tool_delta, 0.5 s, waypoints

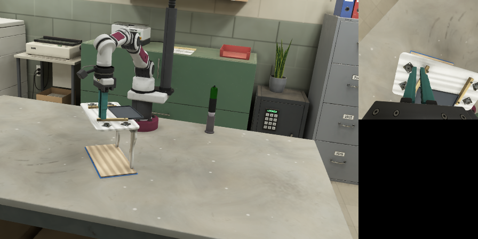R -230 447 1307, 0 100 0, -57 -1 82, 9. Camera 669, 3 32 95, 100 -9 0

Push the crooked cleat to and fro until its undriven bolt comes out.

R497492497500500520540
